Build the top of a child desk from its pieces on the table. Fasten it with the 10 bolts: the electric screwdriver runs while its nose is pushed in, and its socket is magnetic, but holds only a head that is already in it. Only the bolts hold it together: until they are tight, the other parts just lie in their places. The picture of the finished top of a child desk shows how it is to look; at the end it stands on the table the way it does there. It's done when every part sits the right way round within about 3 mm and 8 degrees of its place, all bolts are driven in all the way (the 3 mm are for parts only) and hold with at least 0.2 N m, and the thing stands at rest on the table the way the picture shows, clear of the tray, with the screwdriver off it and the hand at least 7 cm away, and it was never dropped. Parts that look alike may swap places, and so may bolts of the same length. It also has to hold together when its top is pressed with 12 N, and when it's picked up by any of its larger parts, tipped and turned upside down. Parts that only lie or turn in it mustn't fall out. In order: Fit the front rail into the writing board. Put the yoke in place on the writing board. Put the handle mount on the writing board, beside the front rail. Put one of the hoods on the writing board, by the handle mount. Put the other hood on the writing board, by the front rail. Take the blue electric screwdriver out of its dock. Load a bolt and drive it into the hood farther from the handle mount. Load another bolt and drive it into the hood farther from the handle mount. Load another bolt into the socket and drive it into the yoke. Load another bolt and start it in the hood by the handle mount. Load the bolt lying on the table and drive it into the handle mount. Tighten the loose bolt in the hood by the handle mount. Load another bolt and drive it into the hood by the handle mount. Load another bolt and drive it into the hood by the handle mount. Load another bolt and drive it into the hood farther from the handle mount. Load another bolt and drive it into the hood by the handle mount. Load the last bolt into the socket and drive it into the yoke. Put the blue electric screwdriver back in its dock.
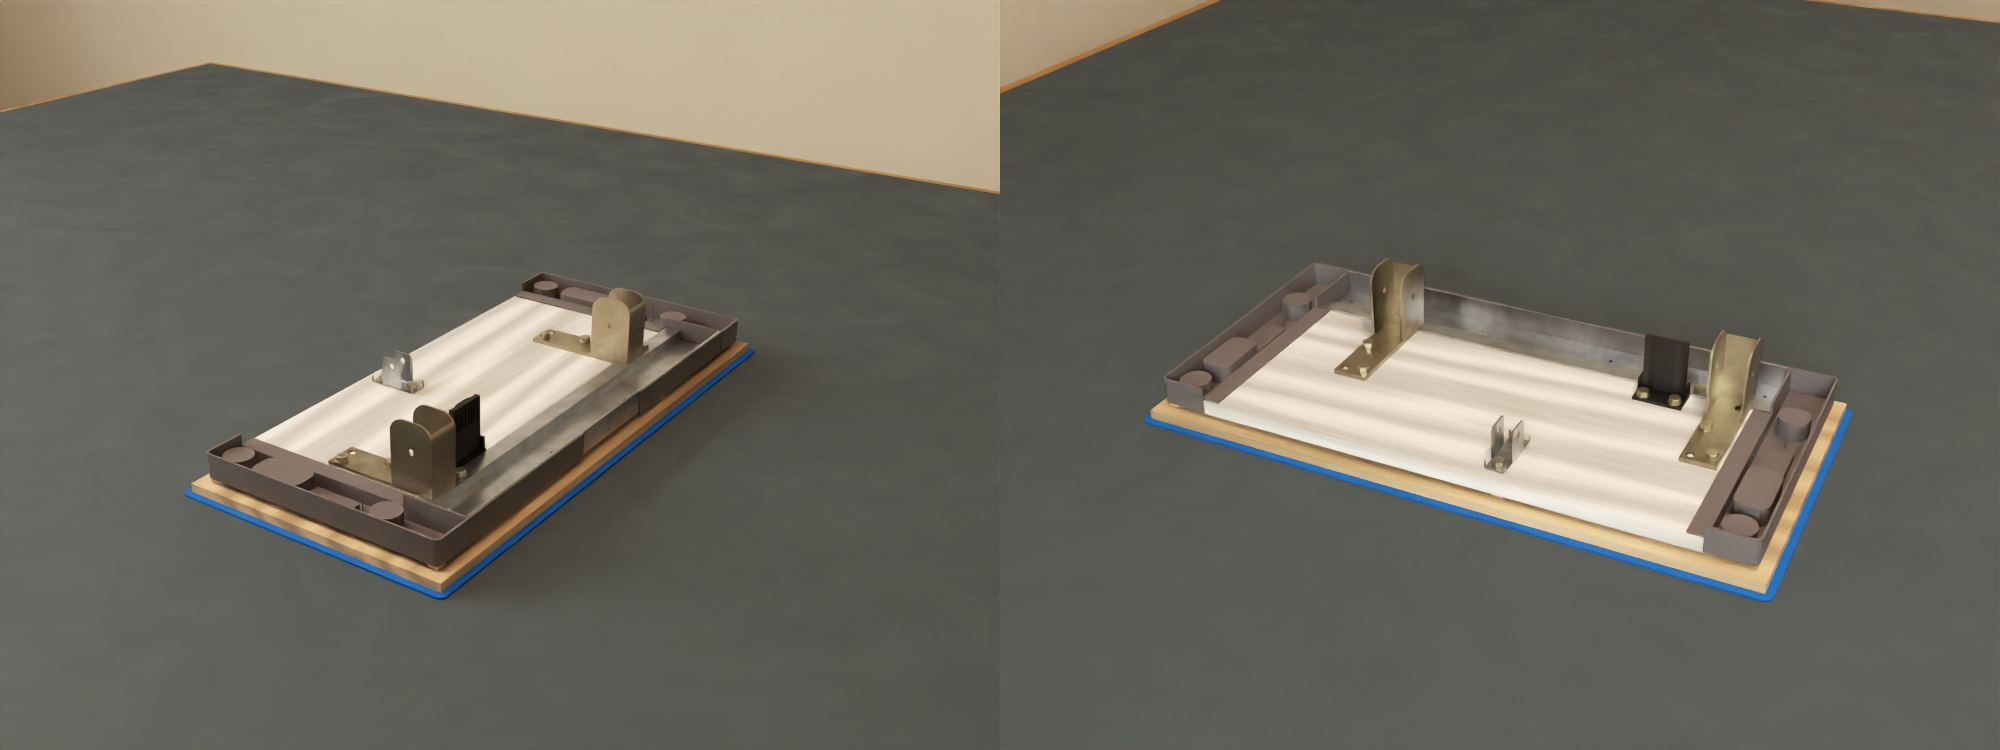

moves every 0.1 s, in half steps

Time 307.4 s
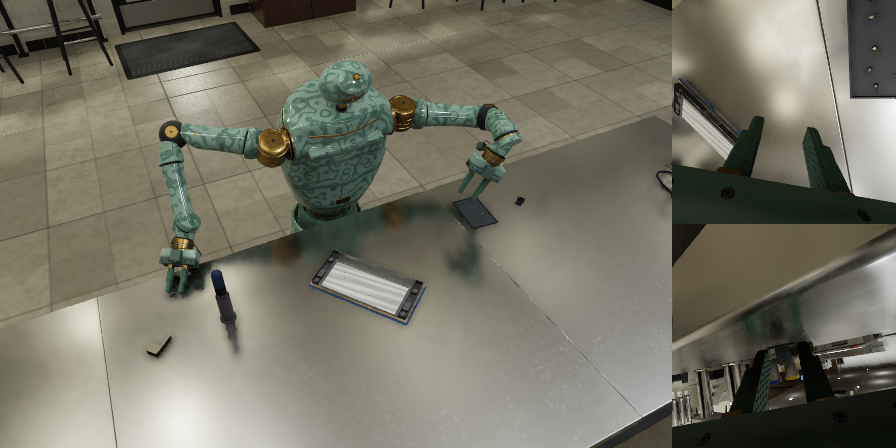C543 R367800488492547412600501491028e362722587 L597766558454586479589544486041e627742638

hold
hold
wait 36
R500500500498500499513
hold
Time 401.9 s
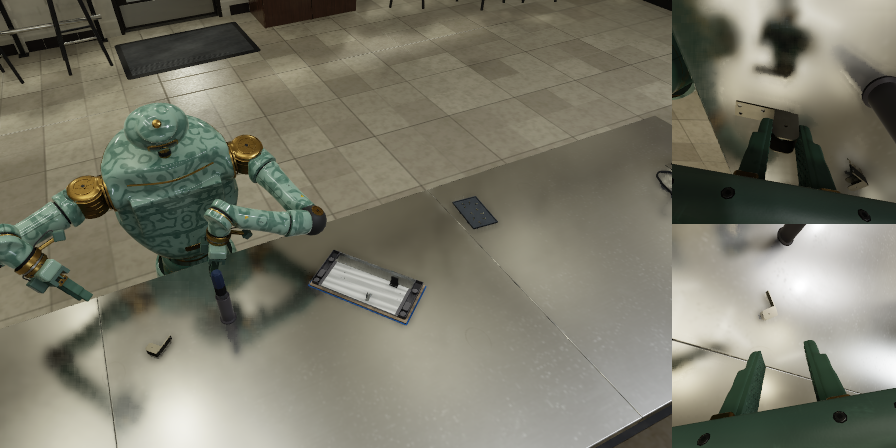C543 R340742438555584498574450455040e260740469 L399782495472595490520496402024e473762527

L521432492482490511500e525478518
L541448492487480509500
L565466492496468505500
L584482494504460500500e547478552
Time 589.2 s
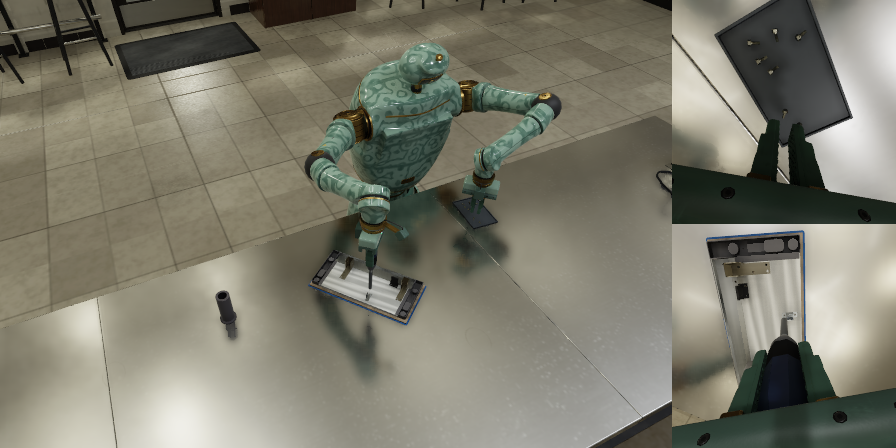C543 R516761482500600500469500405029e480723543 L610792567500600500594500465011e665717611

hold
hold
R499496502
hold
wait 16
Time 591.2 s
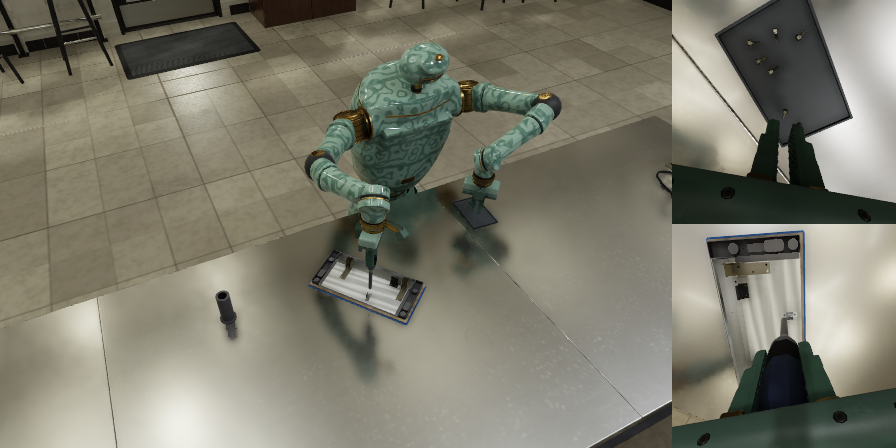C543 R516761482500600500469500405029e480723543 L610792567500600500594500465011e665717611

hold
hold
hold
hold
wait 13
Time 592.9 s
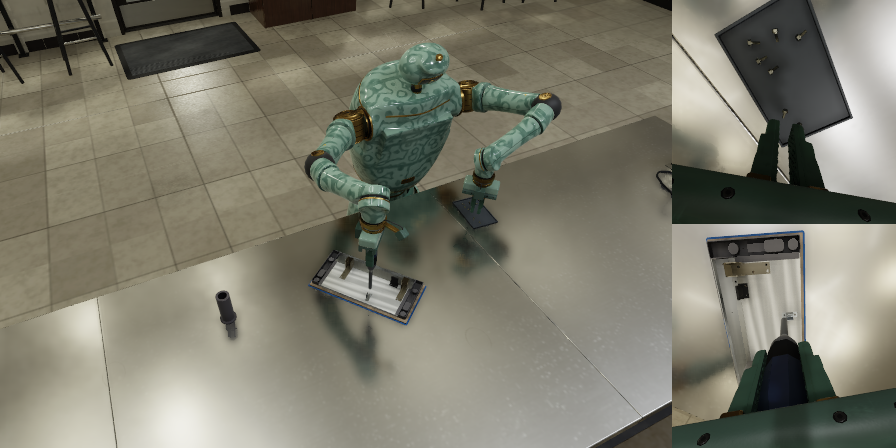C543 R516761482500600500469500405029e480723543 L610792567500600500594500465011e665717611

hold
hold
hold
hold
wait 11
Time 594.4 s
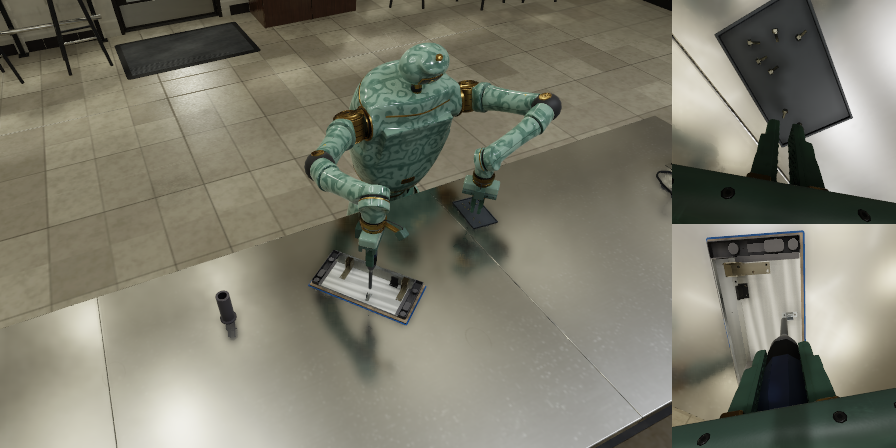C543 R516761482500600500469500405029e480723543 L610792567500600500594500465011e665717611

hold
hold
hold
hold
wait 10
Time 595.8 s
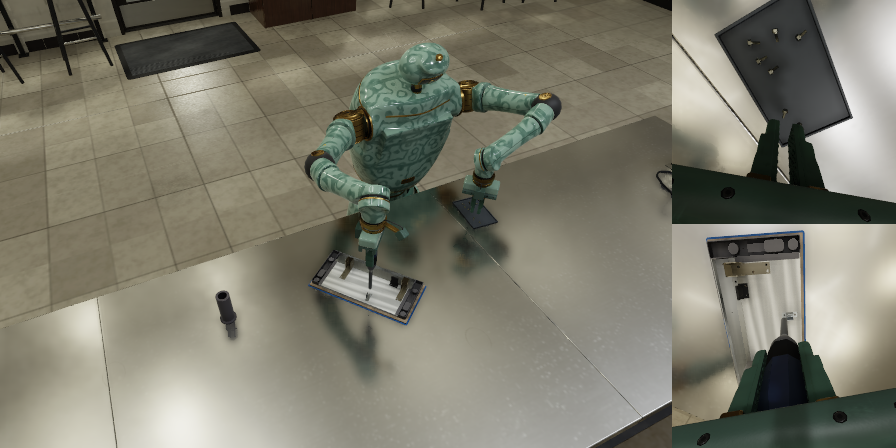C543 R516761482500600500469500405029e480723543 L610792567500600500594500465011e665717611

hold
hold
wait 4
L501510503
R499498502 L499524502
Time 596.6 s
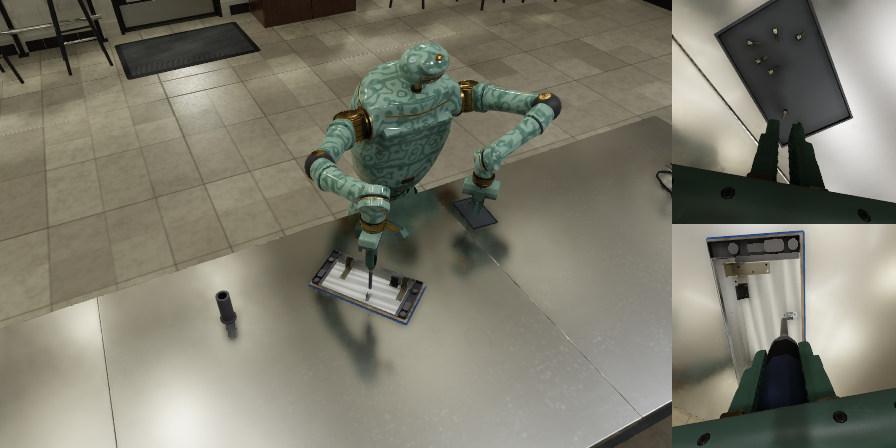C543 R516761482500600500469500405029e480723543 L610792567500600500594500465011e665718611

R501502503 L500534504
R499508502 L502538505
R499512502 L501528503
R499516502 L499516502
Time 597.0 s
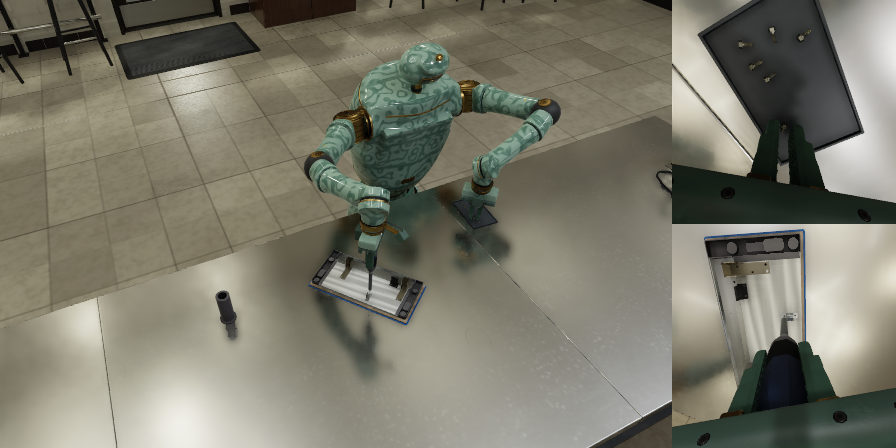C543 R516763482499600500469500405029e480724543 L610800567500600500594501465011e665722609

R499514502 L499506502
R499510502
R499504502 L499500502
R500500500 L499500502500500500497
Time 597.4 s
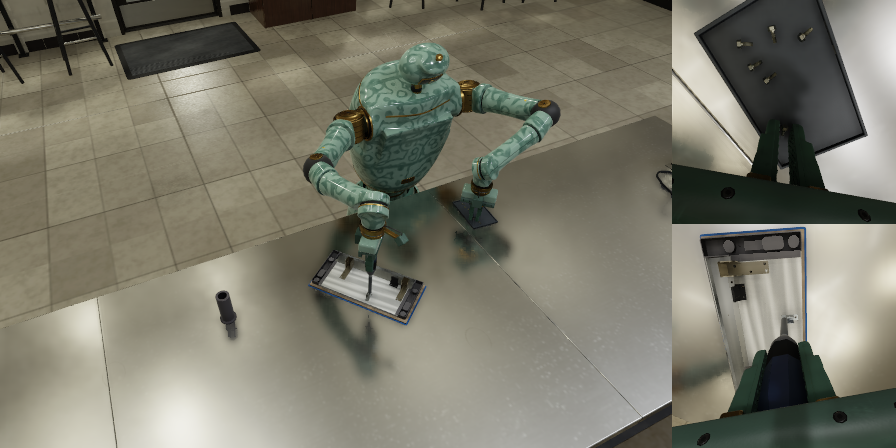C543 R516766482500600500469500405029e479726543 L610801567500600500594500465011e665723609

R500500500 L499500502500500500504
R499502502
R499502502
R499502502
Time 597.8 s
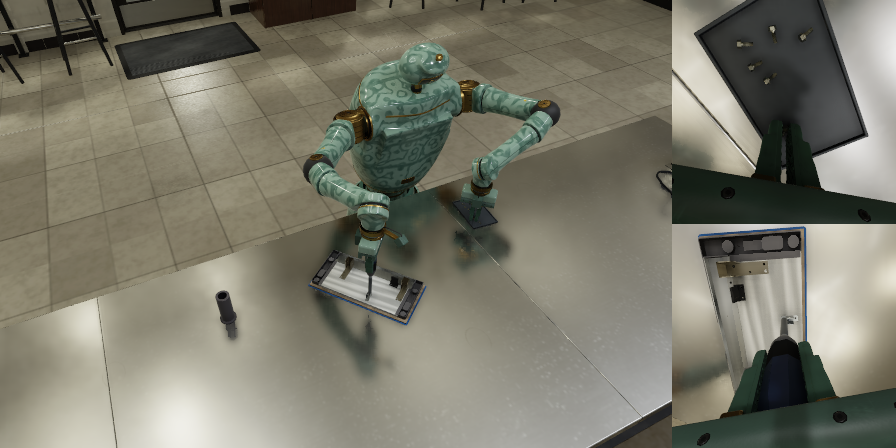C543 R516767482500600500469500405029e479727543 L610802567500600500594500465007e665723609

hold
hold
hold
hold
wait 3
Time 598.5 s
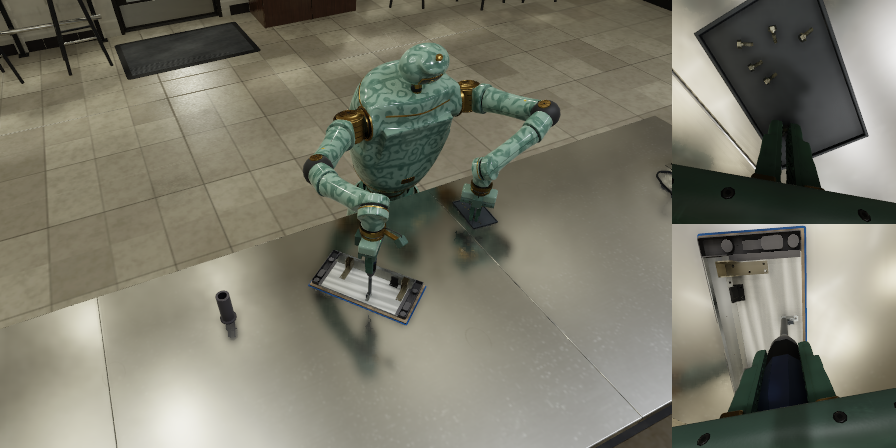C543 R516767482500600500469500405029e479727543 L610802567500600500594500465007e665723609

R501500503 L501498503500498500500
R501504503 L501498503500494500500
R499506502 L498498504500482500500
R499510502 L498498504500464500500
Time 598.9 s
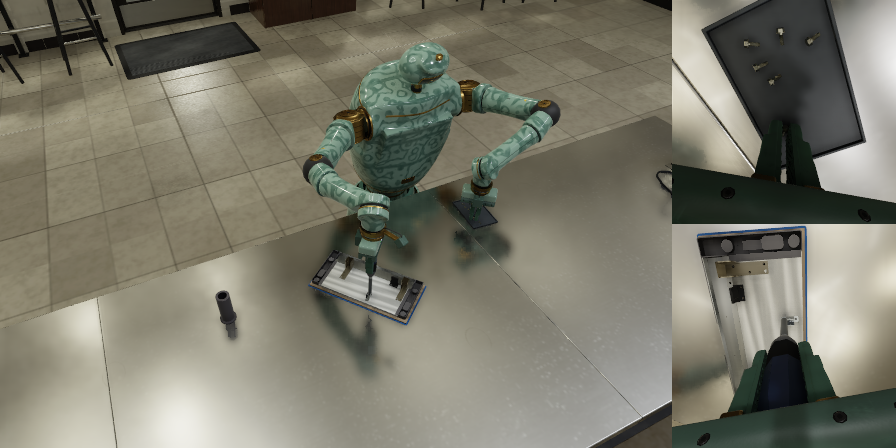C543 R516768482500600500469500405029e479727543 L610801568500600500597500475007e665723609

L498498505500450500500
L499500508500444500500
L499500506500452500500
L498500504500468500514
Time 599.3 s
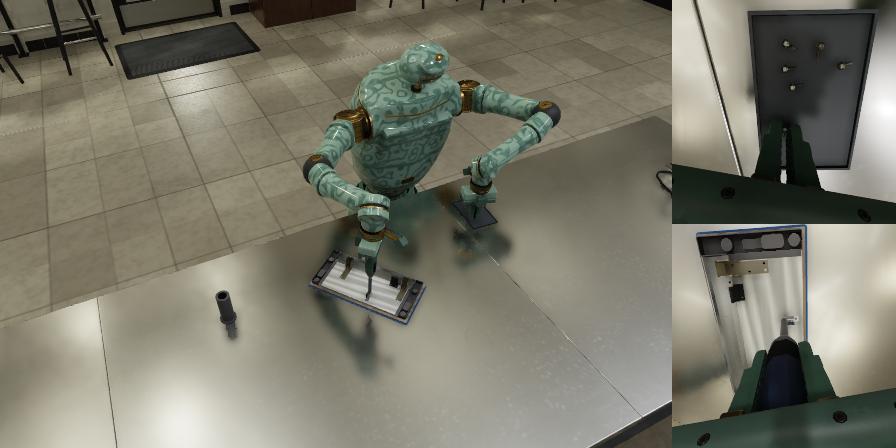C543 R516768483499600500469500405029e479727543 L610801569500600500599500512007e666725610

R500506500 L499500502500484500504
L500500500500494500500
hold
R500506500
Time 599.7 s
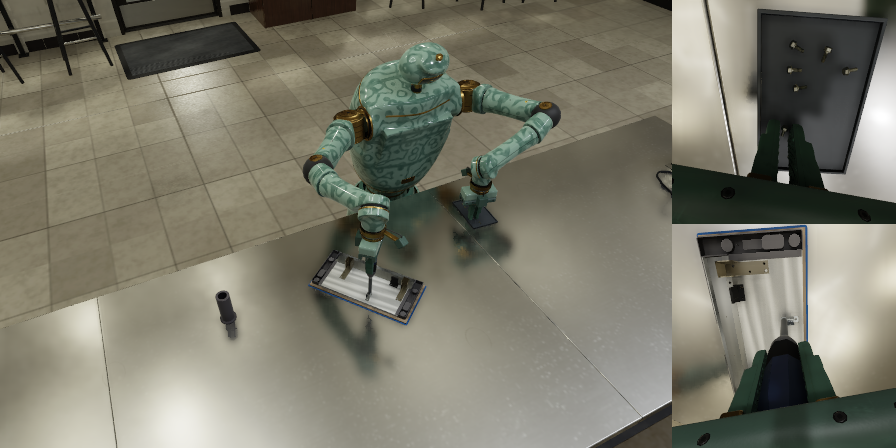C543 R516768482499600500469500405029e479727543 L610802569500600500599500517011e666725610

hold
R500506500
hold
hold
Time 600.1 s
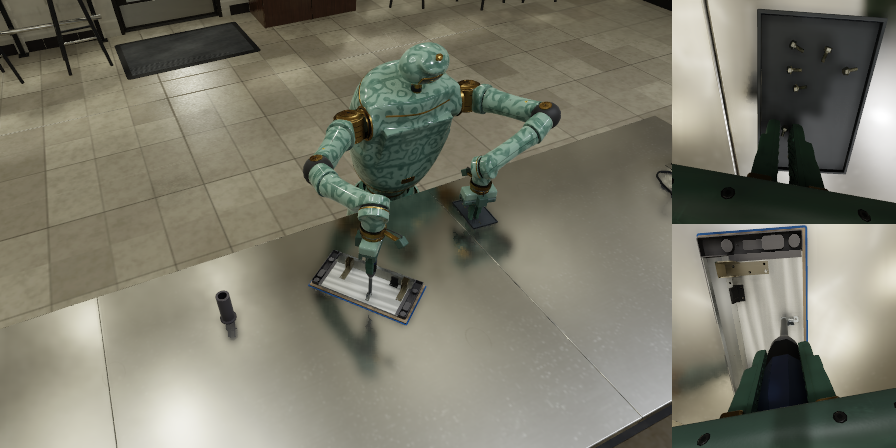C543 R516768482499600500469500405029e479727543 L610802569500600500599500517011e666725610

L500494500
R498506499 L499488497500500500503
L501488494
L501490487500500500496
